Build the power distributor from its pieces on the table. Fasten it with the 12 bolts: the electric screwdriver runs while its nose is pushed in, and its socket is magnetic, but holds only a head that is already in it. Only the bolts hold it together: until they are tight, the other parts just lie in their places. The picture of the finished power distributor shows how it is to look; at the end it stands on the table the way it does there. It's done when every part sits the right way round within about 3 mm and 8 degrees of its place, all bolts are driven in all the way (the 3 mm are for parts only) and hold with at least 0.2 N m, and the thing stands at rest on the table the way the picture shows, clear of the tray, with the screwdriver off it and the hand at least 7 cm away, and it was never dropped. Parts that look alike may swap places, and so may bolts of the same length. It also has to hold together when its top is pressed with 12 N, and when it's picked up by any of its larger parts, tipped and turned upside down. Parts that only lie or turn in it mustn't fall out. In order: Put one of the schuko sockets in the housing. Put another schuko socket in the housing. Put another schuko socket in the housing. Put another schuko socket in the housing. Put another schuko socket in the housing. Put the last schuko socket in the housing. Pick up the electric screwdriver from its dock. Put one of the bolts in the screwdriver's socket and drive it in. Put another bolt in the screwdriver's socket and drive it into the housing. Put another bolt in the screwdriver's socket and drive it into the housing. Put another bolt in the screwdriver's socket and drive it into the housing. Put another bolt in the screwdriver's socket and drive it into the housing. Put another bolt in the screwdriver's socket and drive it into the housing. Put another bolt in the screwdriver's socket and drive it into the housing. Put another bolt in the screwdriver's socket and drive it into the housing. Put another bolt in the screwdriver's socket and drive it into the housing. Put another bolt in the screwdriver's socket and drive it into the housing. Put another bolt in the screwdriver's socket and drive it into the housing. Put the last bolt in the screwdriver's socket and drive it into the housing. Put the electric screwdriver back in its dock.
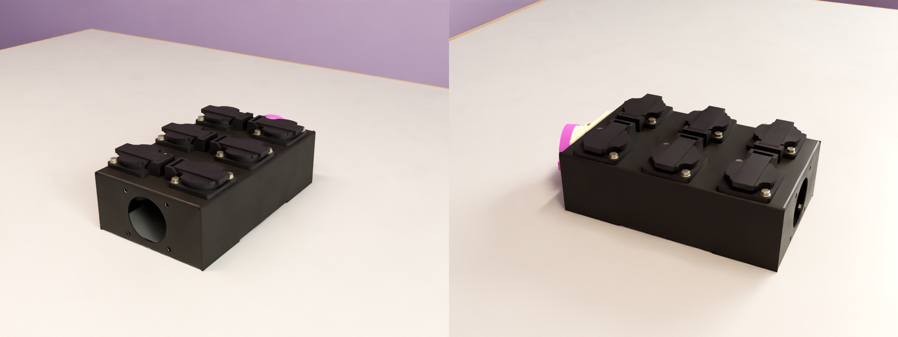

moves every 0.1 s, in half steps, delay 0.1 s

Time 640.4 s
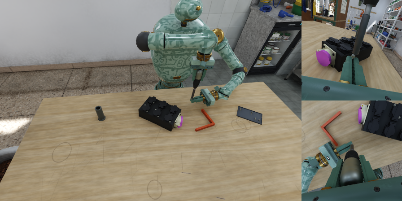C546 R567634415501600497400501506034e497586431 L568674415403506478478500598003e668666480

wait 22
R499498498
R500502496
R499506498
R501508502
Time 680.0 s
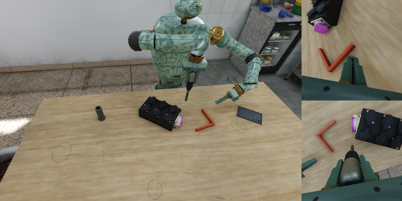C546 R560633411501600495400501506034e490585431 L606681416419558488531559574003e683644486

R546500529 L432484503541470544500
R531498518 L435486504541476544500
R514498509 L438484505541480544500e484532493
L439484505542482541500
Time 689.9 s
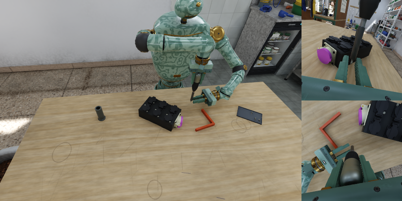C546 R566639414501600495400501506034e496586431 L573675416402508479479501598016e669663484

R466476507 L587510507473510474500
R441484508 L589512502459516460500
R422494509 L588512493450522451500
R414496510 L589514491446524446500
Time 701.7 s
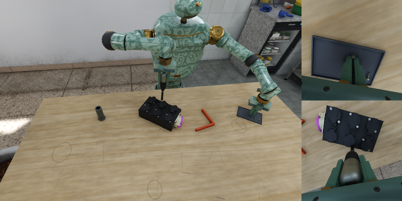C546 R521644419501600495400501506034e453591443 L671698406500600504587502451003e680642478

R500510500
R500508500
R503508501
R503508501
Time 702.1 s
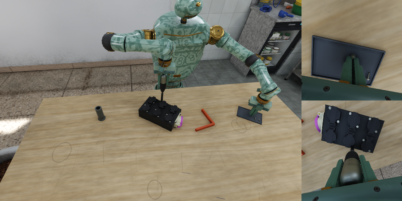C546 R521645419501600495400501506034e452592443 L671698406500600504587502451003e680642478

R500512500
R500510500
hold
hold
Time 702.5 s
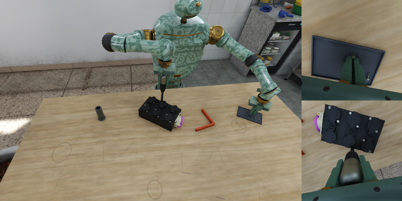C546 R521646419501600495400501506034e452592443 L671698406500600503587502451003e680642478

R500508500
hold
hold
hold
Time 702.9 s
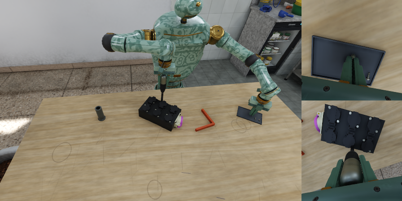C546 R521646419501600495400501506034e452592443 L671698406500600503587502451003e680642478

R500508500
hold
hold
R502508499
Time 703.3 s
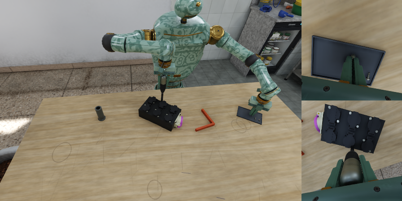C546 R521647419501600495400501506034e452593443 L671698406500600503587502451003e680642478

hold
R500508500
hold
R500508500
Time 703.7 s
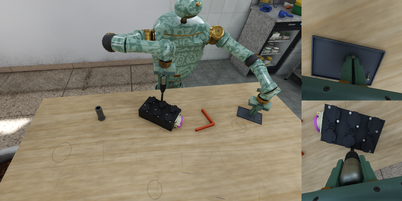C546 R521647419501600495400501506034e452593443 L671698406500600503587502451003e680642478

hold
hold
R500508500
R500510500
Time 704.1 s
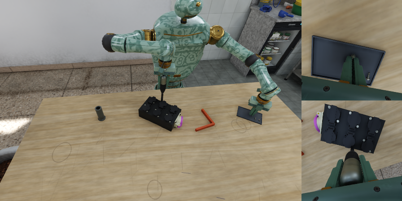C546 R521647419501600495400501506034e452593443 L671698406500600503587502451003e680642478

hold
hold
hold
hold
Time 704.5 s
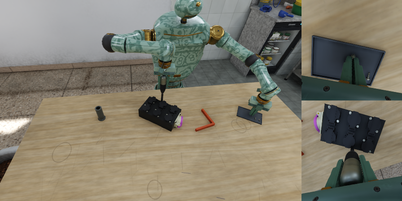C546 R521647419501600495400501506034e452593443 L671698406500600503587502451003e680642478

hold
R500508500
R500510500
hold
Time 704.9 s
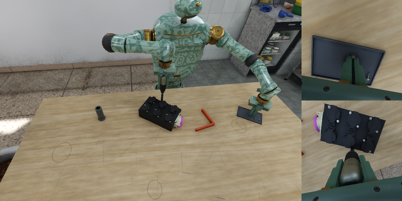C546 R521648419501600495400501506034e452593443 L671698406500600503587502451003e680642478

hold
hold
hold
hold
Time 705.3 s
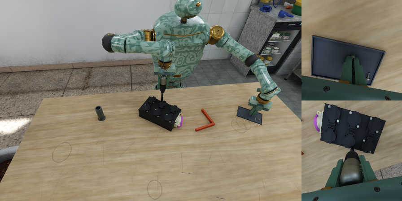C546 R521648419501600495400501506034e452593443 L671698406500600503587502451003e680642478

R500510500
hold
hold
hold
R500508500
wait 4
Re498562484
hold
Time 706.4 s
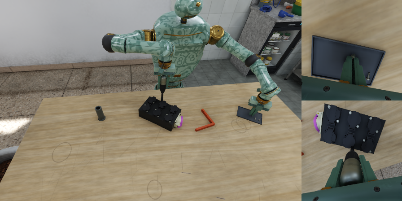C546 R521647420500600494400501506034e452597441 L671698406499600503587502451003e680642478

hold
hold
hold
hold
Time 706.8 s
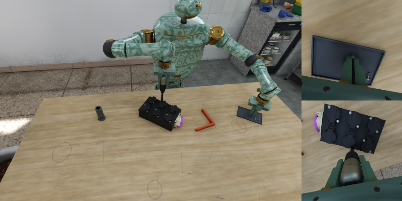C546 R521648419501600495400501506034e452600441 L671698406500600503587502451003e680642478

hold
hold
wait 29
R500502500 L501492502
R500494500 L499472503500498500500
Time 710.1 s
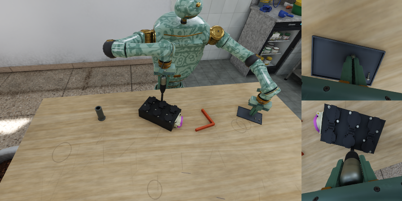C546 R521647419501600495400501506034e452600441 L671697406500600504587502451003e680642478

R500482500 L480450504501486508500
R501470502 L456442509504472520500
R501444502 L429454511506456532500
R505428502 L411474514509442539500
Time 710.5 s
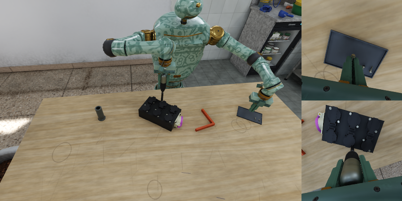C546 R521641419501600495400501506034e453597441 L663688407486599504594514469003e682638479

R528438500 L402486513509436544500
R556462495 L401488511509434546500
R574484492 L403488510514436546500
R581496492 L401486511521440548500
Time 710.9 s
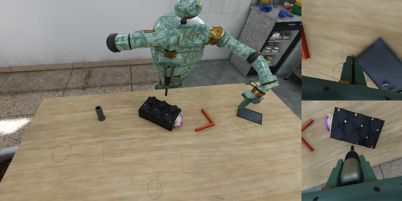C546 R531632418500600495400501506034e463590437 L643685409456590497589544516003e683639483

R582500491 L402484513528444549500
R582502491 L402484513533446551500
R583502493 L404484512535448551500
R583502493 L404482512535450551500
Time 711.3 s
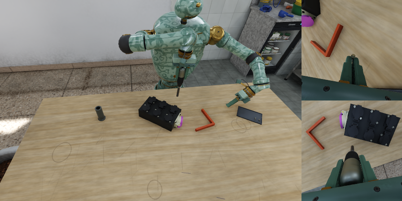C546 R549633416500600495400501506034e480589431 L622683412429570493555561557003e683643485

R579502493 L407482511537456550500
R574502492497500499500 L412484511541460548500
R558500494 L418486511542468546500
R540500497 L423486511541476544500
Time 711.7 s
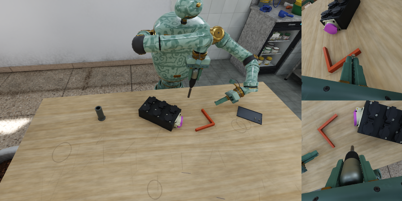C546 R564633415500600495400501506034e495589430 L604680414412546486514552584003e681649487

R519500499 L425484510543480543500
L427482512545482543500
R500498500 L427482512542482541500
L429484511540482540500
